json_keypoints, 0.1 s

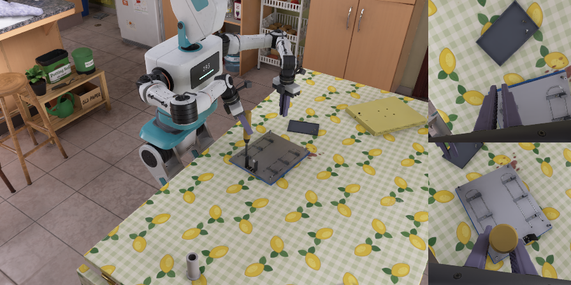R 361 2 161, 31 29 -91, 69 -73 0, 31. L 399 258 116, 1 0 -100, 95 -31 0, 9. Base. Camera 1045 -1211 1153, -46 65 -61, 82 57 -2
{"right": {"points": [324.0, -33.5, 270.1, 343.2, 20.2, 161.5, 378.2, -16.9, 161.3]}, "left": {"points": [398.8, 257.7, 236.3, 413.3, 253.2, 116.4, 385.5, 262.2, 116.3]}, "base": [0.0, 0.0, 0.000]}

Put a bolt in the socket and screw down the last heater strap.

{"right": {"points": [323.6, -33.2, 265.1, 353.6, 9.1, 156.4, 367.6, -5.8, 156.4]}, "left": {"points": [399.1, 257.7, 236.4, 413.7, 253.2, 116.5, 385.5, 262.3, 116.3]}, "base": [-0.1, 0.0, 0.000]}
